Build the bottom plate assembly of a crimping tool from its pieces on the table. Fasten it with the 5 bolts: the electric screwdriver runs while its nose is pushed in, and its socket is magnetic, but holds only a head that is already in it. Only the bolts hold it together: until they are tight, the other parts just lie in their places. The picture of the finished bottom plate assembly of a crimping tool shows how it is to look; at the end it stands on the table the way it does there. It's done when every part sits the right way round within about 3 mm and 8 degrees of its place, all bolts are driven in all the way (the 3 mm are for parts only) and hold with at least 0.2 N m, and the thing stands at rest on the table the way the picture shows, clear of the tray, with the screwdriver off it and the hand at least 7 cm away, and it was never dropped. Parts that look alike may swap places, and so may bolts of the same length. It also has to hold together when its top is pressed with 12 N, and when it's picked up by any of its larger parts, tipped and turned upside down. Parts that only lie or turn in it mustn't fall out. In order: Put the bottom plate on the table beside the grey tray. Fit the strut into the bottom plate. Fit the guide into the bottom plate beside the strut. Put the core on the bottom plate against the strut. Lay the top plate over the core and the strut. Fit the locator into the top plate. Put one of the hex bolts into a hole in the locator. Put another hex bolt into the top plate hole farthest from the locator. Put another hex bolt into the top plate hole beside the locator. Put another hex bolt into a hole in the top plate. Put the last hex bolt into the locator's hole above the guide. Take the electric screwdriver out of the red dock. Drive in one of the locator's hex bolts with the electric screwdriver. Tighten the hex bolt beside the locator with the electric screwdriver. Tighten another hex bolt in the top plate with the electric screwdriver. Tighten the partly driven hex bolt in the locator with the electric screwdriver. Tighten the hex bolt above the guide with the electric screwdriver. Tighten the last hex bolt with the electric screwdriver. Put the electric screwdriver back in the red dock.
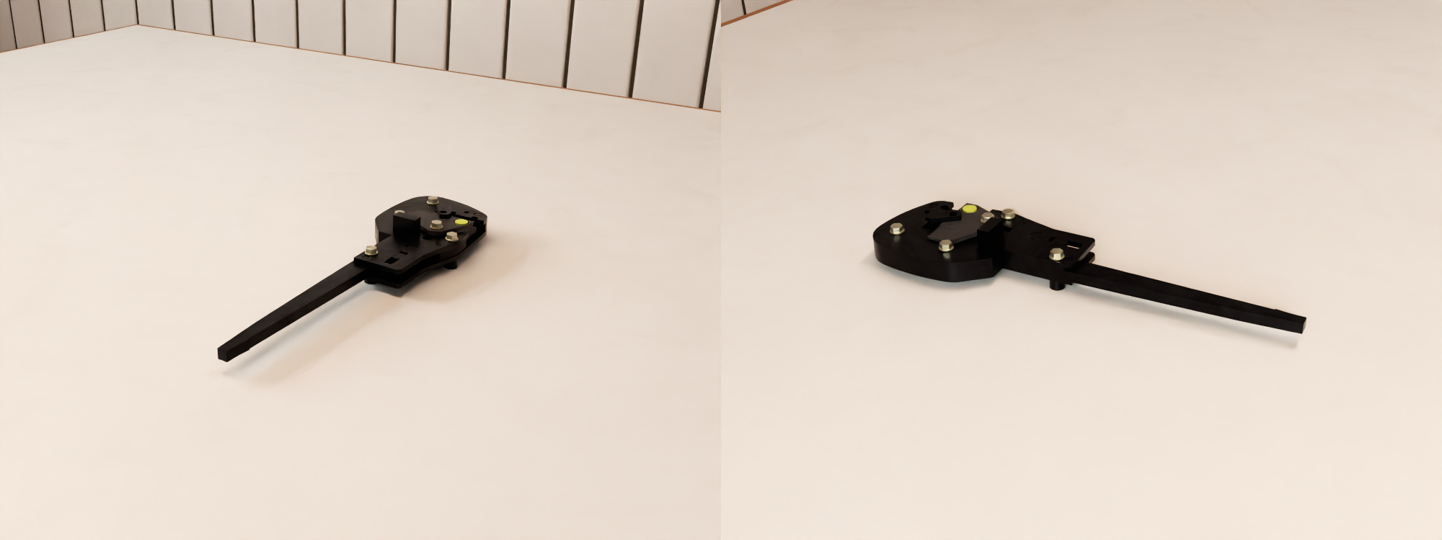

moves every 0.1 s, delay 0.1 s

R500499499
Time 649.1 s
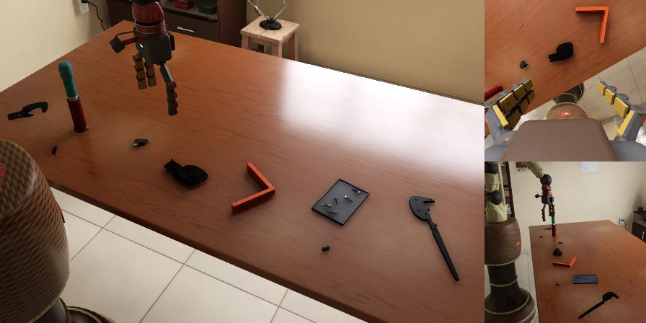C540 R450653490501600501552500415132e381518450

hold
hold
R499498498
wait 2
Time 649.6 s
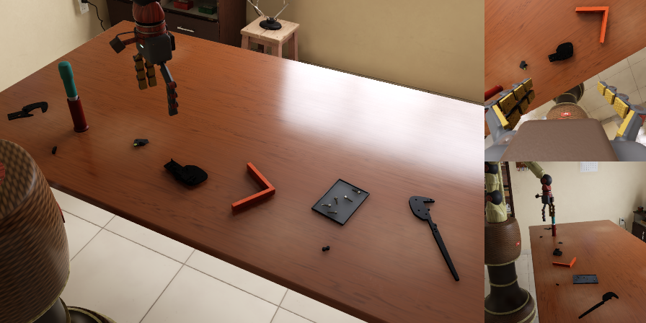C540 R450653490501600500552500415132e381518450

hold
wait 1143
R500499499500500500460
R499500501500497500460
R498501504500493500460
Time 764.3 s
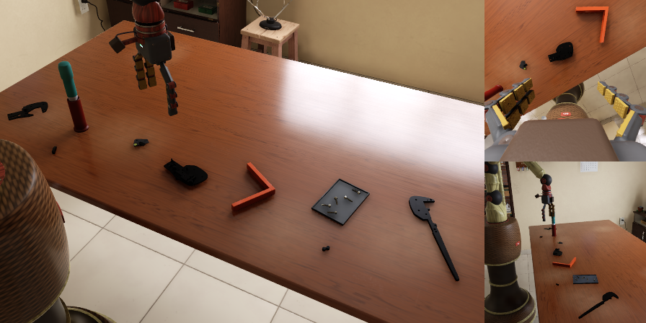C540 R450653491500600500552500415132e381518450

R495504509500486500500
R493507514501478500500
R491510520501470500460
R490512524500464500468
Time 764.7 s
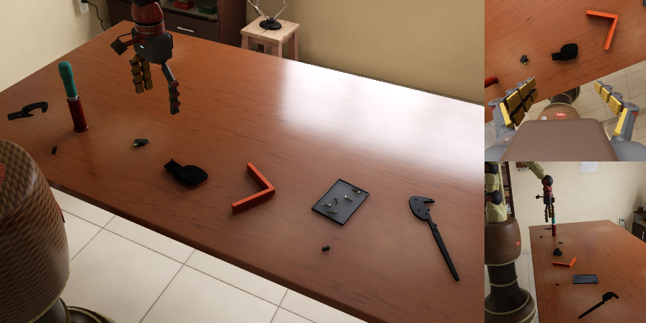C540 R448656496500600501572500430113e383519453

R489512527500462500500
R490512527501463500500
R490512525501464500500
R490511523501464500500
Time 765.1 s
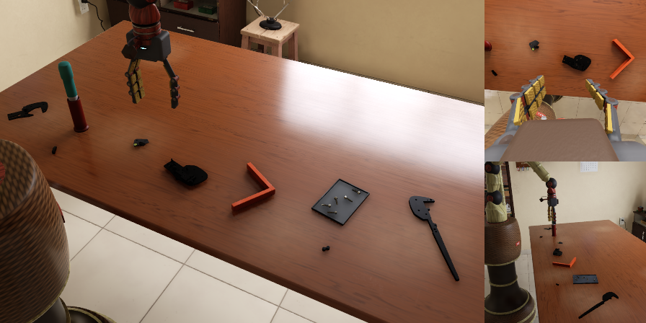C540 R445662507500600500597500477085e385523460

R490511524501464500500
R490512525501464500500
R490513525501463501500
R490513526501462501500
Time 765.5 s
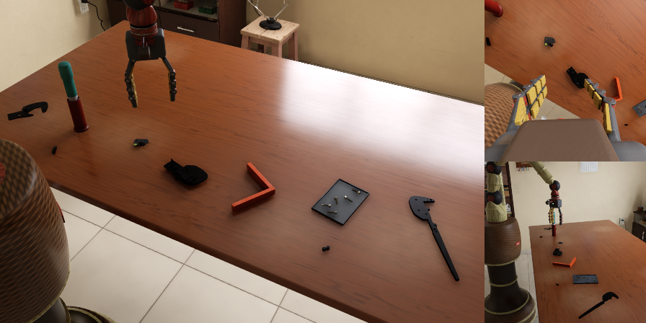C540 R441667518499600500596501529086e387526468

R490512524501464500500
R491510520501469500500
R493506514501477500500
R496503509501485500500
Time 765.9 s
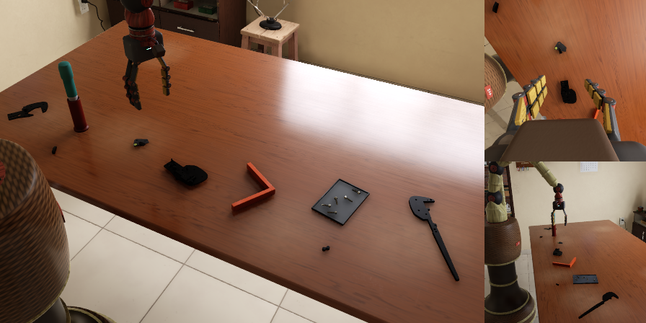C540 R437673529498600500571501571086e388530474

R498501505501492500500
hold
hold
hold
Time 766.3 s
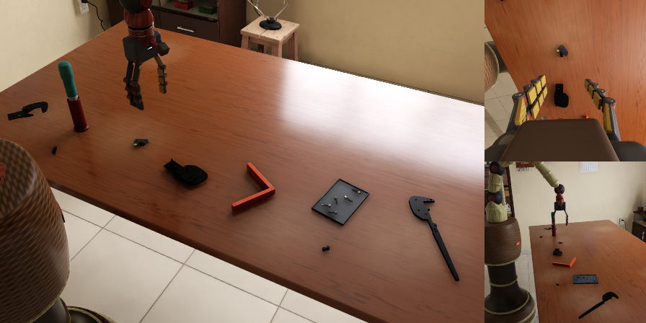C540 R436674531498600500563501578086e388530475

hold
hold
B501495500
B503482500
B505467500
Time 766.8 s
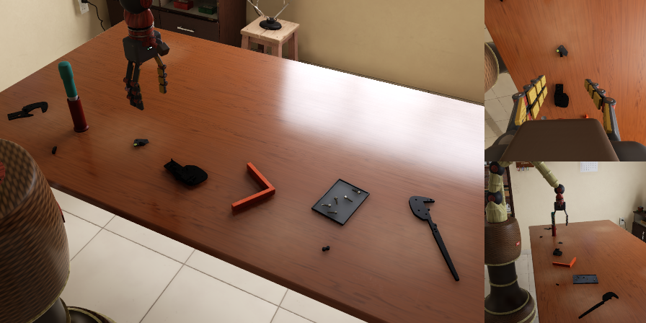C540 R437674530499600500563501577086e390530473

B508454500
B509445500
B510441501
B509444501
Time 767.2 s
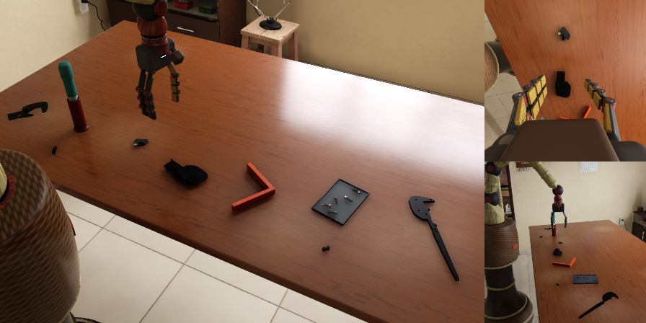C540 R451674514498600501563501577086e404530457

B508452500
B506465500
B503481500
hold
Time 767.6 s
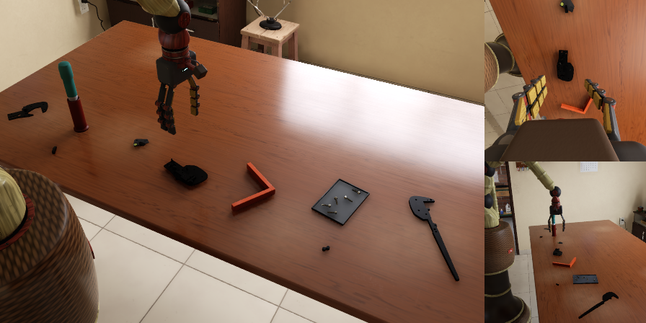C540 R463674501498600501563501578086e414530446

hold
hold
hold
hold
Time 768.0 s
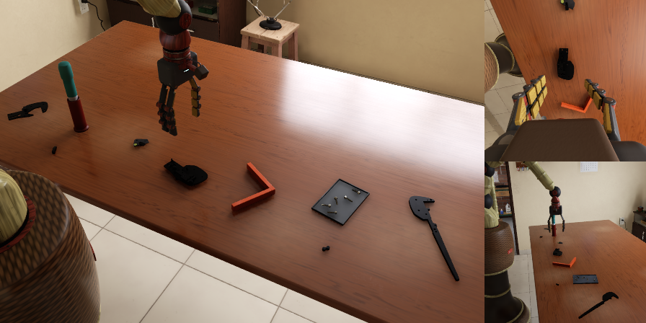C540 R462674502499600500563501578086e414530446

hold
hold
hold
hold
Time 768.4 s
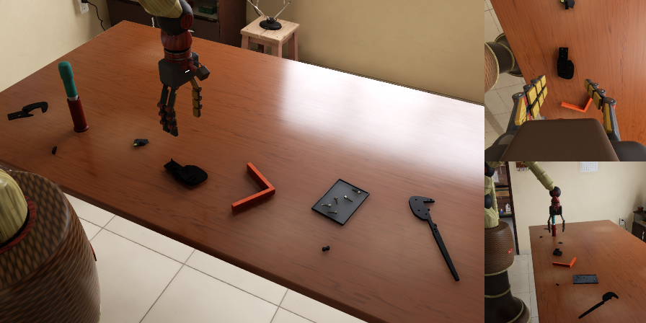C540 R462674501498600500563501577086e414530446

hold
hold
R500499498
R500504499e502508503
R499510499e502515503
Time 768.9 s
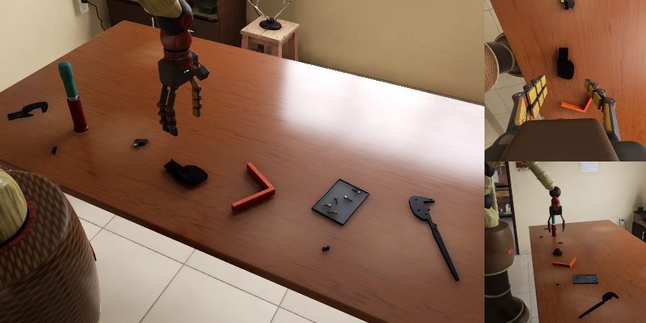C540 R462674501498600500563501577086e414531446

R499518498e502522503
R500522499e502527502
R500528498e502532502
R499531498e502535502
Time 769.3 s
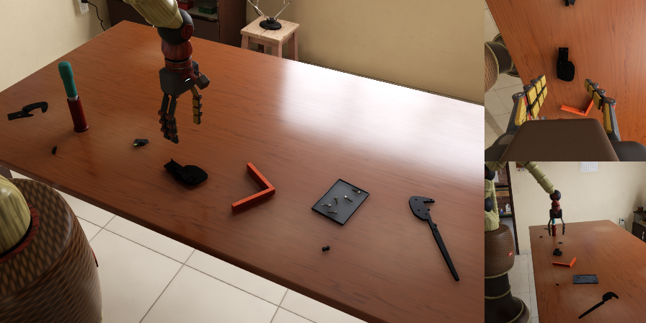C540 R462683501498600500563501577086e414541446

R499533499e502537502
R500532499e502537502
R500531499e502535502
R500528499e502532502
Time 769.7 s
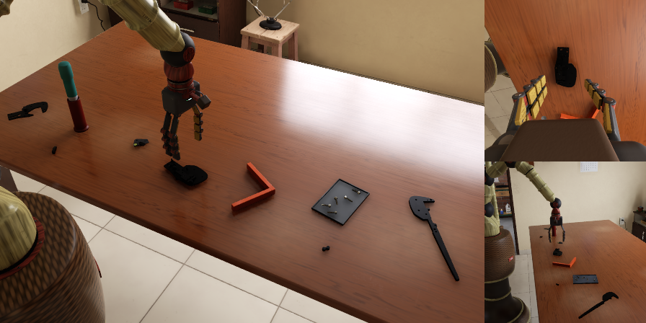C540 R462697501498600500563501577086e415555446

R499524499e502528502
R500517499e502522502
R500510499
R500504499
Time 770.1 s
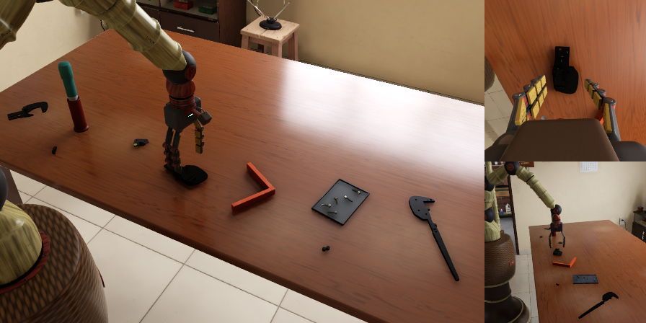C540 R462707501498600500563501577086e414564446

R500500499
hold
hold
hold
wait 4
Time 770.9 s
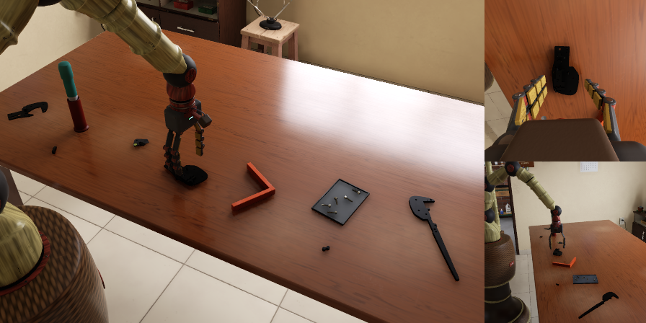C540 R462708501498600500563501577086e415564446

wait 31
R500500498
R500503498
R500507498
R501511499
R501513499501500499500
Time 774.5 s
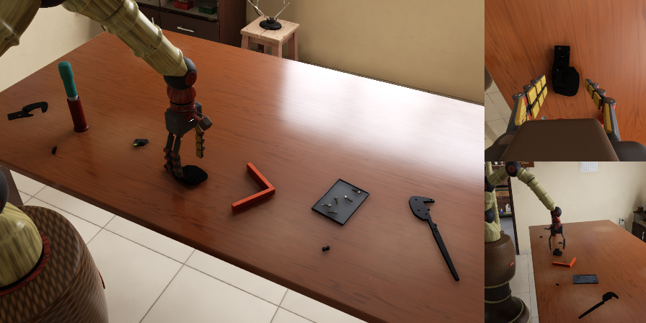C540 R463711501498600500563501577086e416565447

R500512498
R499510498
R499509499
R500508499
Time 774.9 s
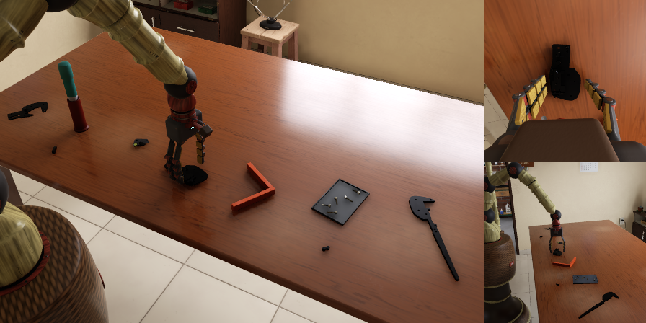C540 R463716501499600501563500577086e418568449

R500505499
R500502499
hold
hold
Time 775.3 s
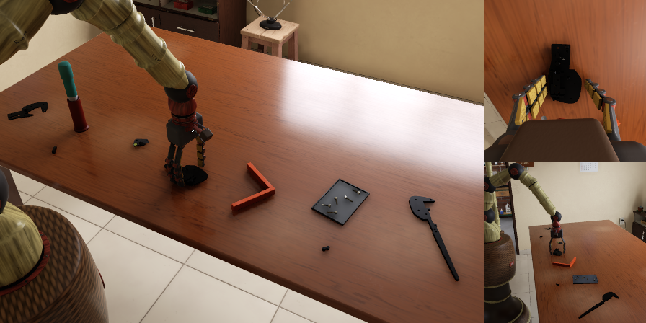C540 R463718501499600501563500577086e418569450

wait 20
R500498499500500500475
hold
hold
hold
hold
hold
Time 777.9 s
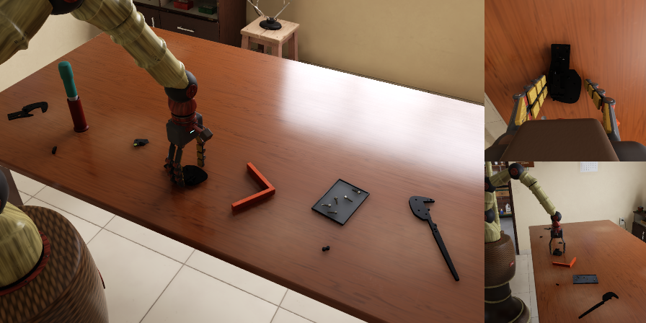C540 R463718501499600501563500577077e418569450

hold
hold
hold
hold
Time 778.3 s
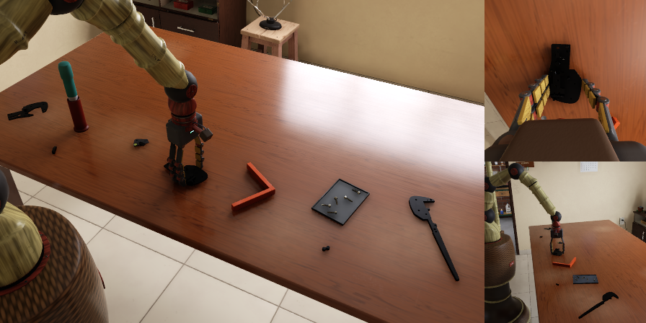C540 R463718501499600501563500577072e418569450

hold
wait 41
R499496498
R499493498
R500487499
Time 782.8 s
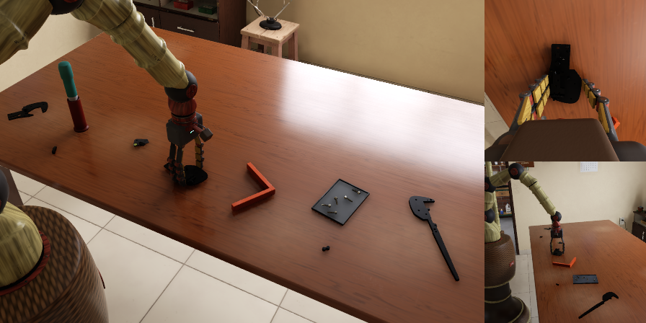C540 R463718501499600501563500577072e418569449

R501481499
R501476499500501500500
R502475499500504500500
R507479500500511500500
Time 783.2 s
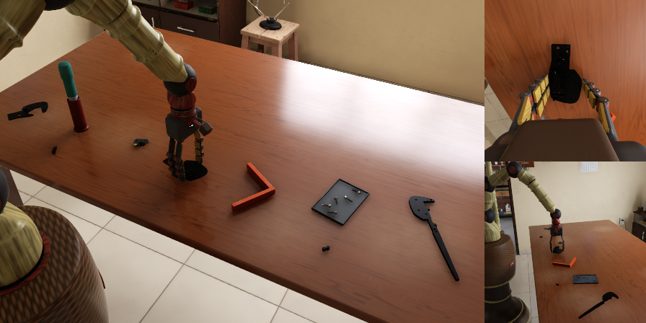C540 R463711501499600501564500577072e415564446

R512485500500519501500
R517492501500527501500
R520496501500532500500
R522497501500536500500
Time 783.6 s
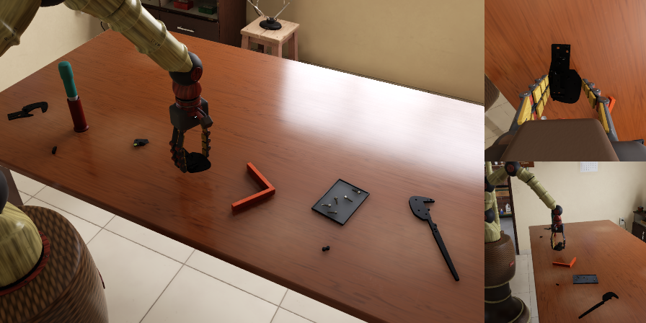C540 R468706501499600501584501554072e418565446

R523496501500538500500
R523497501500538499500
R522498501500537499500
R522497501501536499500
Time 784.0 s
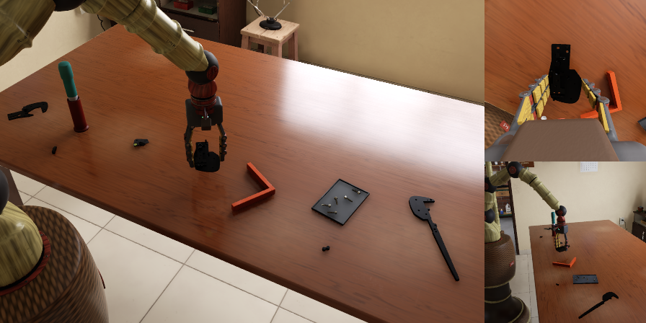C540 R478706502500600501600500502072e423567447

R522497502501536500500
R522497502500536500500
R522498501500536500500
R521498501500536499500
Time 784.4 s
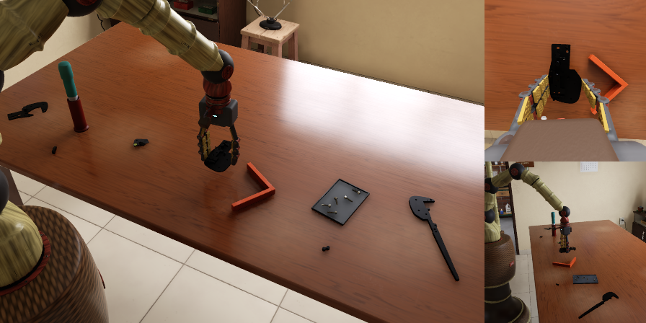C540 R487706503500600501588500452072e428570449

R521497501500536499500
R521497500500536500500
R522497500501536500500
R522498501501535499500
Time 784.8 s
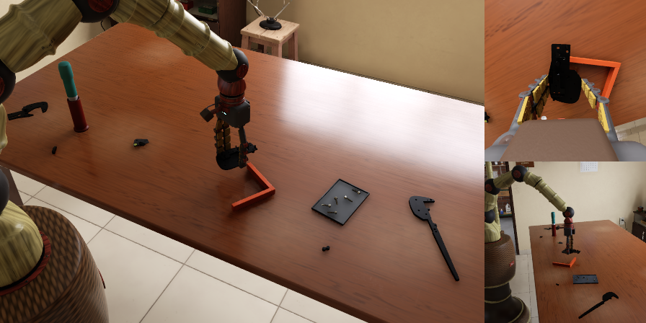C540 R496706503500600500552500414072e433574450

R521498502500535499500
R521498502500536500500
R522497502501536500500
R522498501501536500500
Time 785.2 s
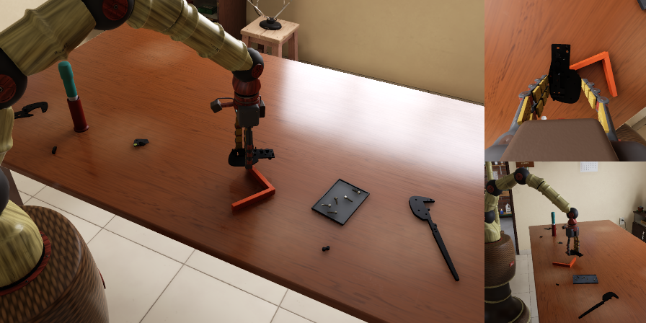C540 R505706504500600500502500400072e439578451

R522498501500536499500
R522497501500536499500
R521498501500536499500
R521497501501536499500
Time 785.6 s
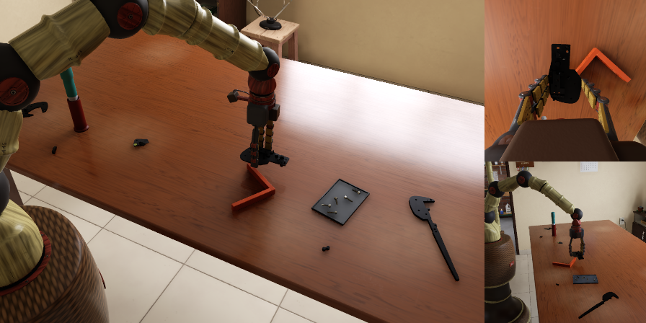C540 R514706505500600499452499412072e444583452

R522497501501536500500
R523497501500537500500
R523498501500539500500
R522498502500538499500
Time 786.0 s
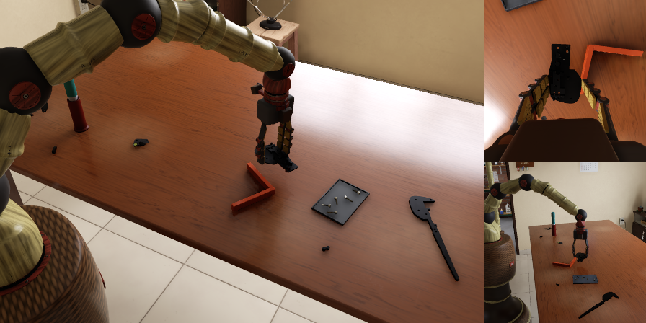C540 R523706507499600499414499449072e450588453

R522497501500537499500
R521496501500536499500
R521497501500535499500
R520500501500533499500
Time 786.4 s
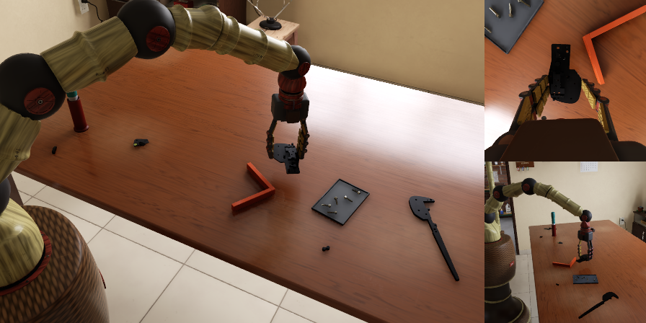C540 R532706508499600498400499500072e455594454

R518502501501529499500
R513505500501522499500
R508506500500514499500
R503506499500507500500
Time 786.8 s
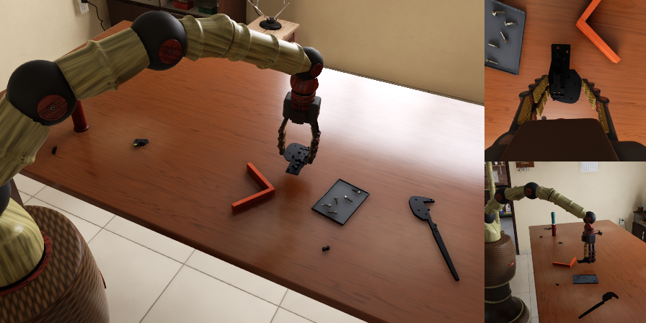C540 R539709509499600499407499537072e458600455

R501504499
hold
hold
hold
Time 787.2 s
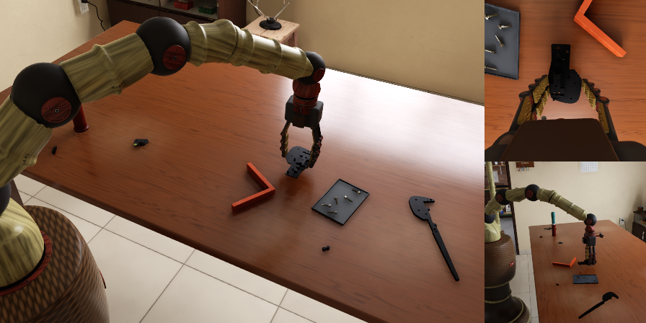C540 R540711509499600499409499541072e459601455

hold
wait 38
R498498498
R497500498
R495503497
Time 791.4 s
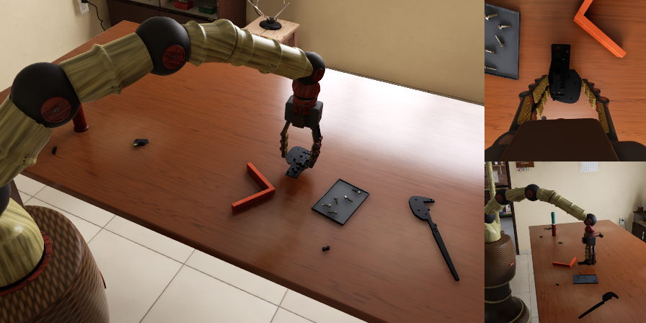C540 R540711509499600499409499541072e459601455

R493505496
R494507496
R496508497
R498508497
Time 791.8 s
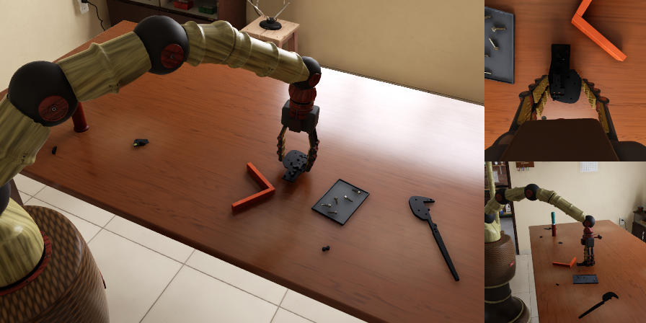C540 R538715508499600499409499541072e459601455

R499507498
R499504499
R499501499
R499499499
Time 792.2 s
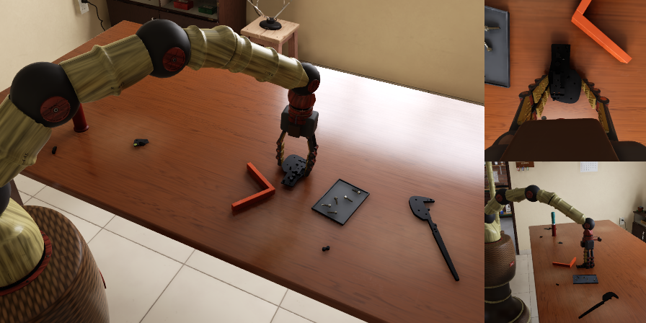C540 R537718508499600499409499541072e459603455

hold
R500499499
hold
hold
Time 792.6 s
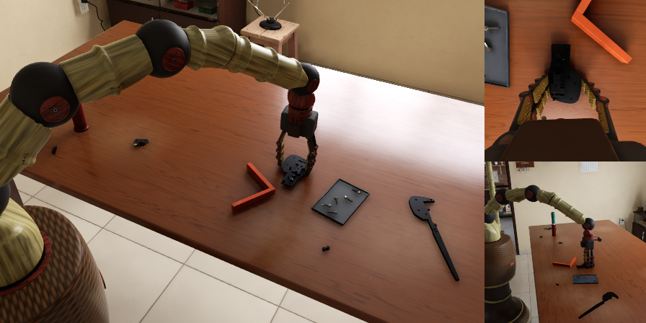C540 R537718508499600499409499541072e459603456

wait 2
R499499499500499500514
R499500499500499500512
R499500499500500500500
hold
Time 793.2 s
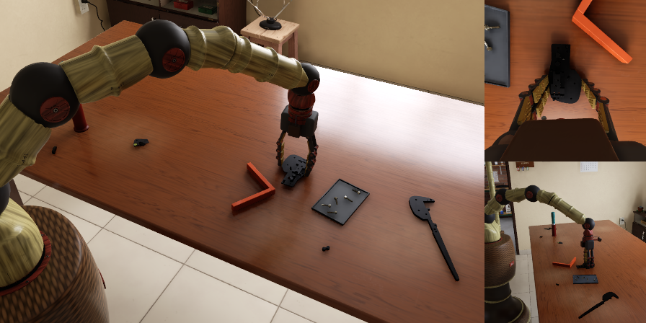C540 R537718508499600499409500540077e459603456

hold
hold
hold
hold
hold
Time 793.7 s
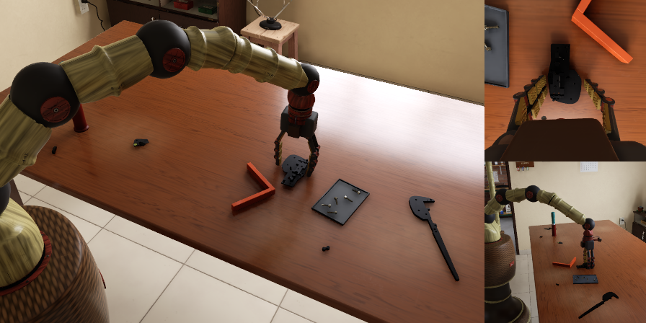C540 R537718508499600499409500540084e459603456

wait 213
R499498498500500500477
hold
hold
R500498499
hold
hold
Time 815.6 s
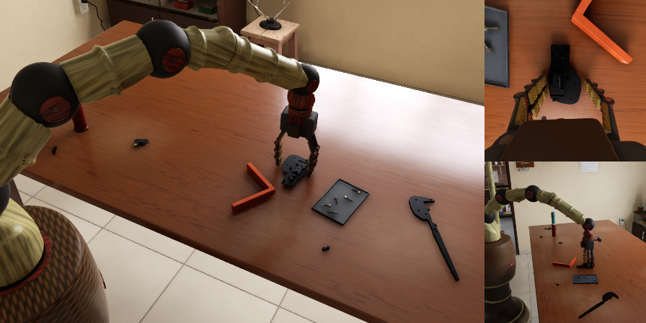C540 R537718508499600498409500540076e459603456

hold
hold
hold
hold
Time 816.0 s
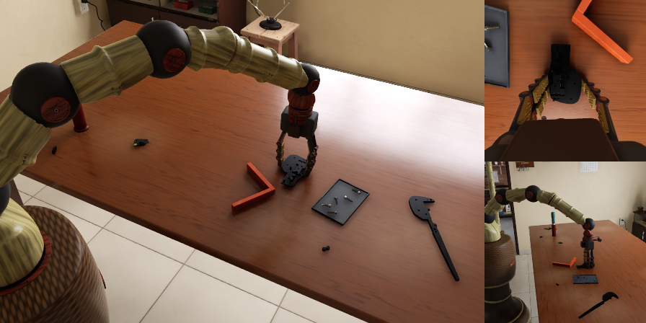C540 R537718508499600498409500540072e459603456

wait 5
R500498500
R502498500
R504498502
R505498503
R504498502
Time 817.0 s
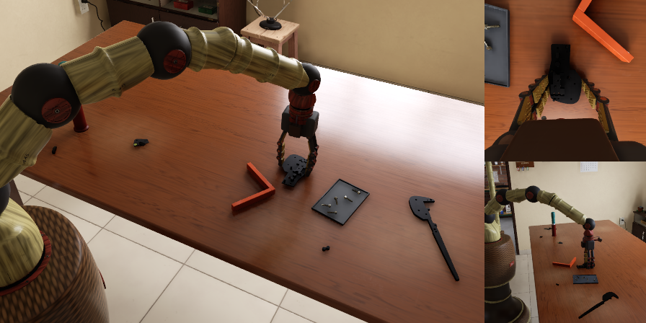C540 R538718509499600498409500540072e460605456

R503498501
hold
hold
hold
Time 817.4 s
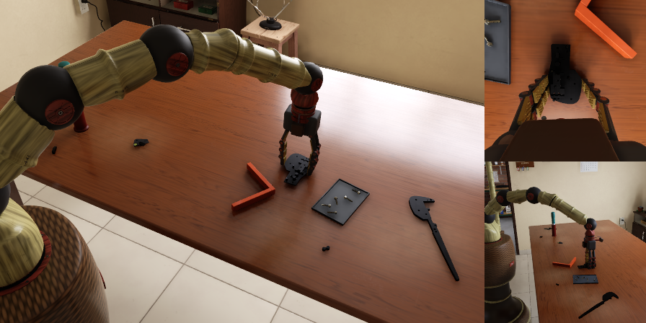C540 R540718510499600498409499541072e460606457

hold
hold
R500498499501500500514
R500498499501500500512
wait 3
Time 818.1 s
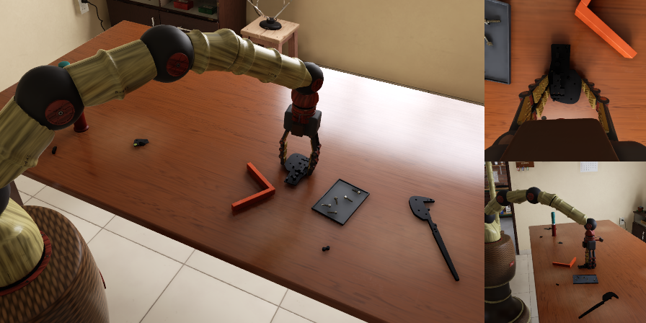C540 R540718510499600499409499541077e460606456

hold
hold
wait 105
R499497499
R499494499
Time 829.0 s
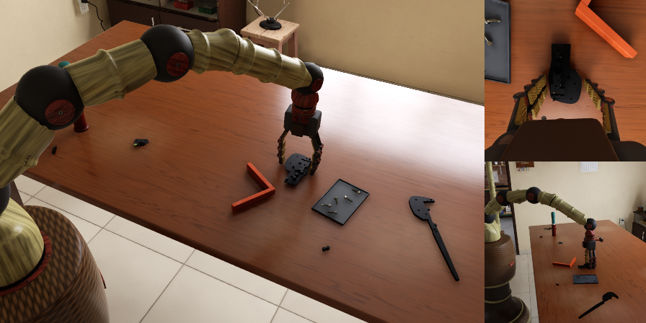C540 R540718510499600499409499540084e460606456

R499489499
R500485499
R500482496
R500480492500499500460
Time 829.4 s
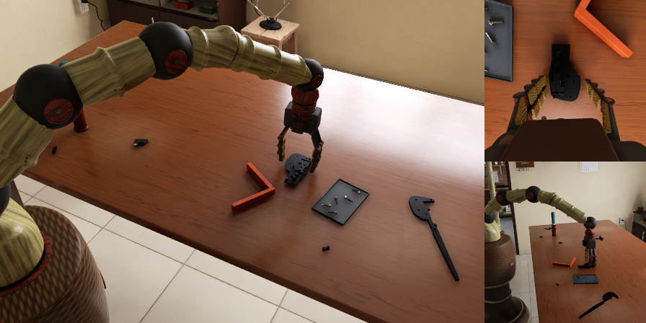C540 R540714510499600499409499540084e459603456

R501481484500498500460
R502484475500497500460
R503491462500495500500
R505495452500494500500
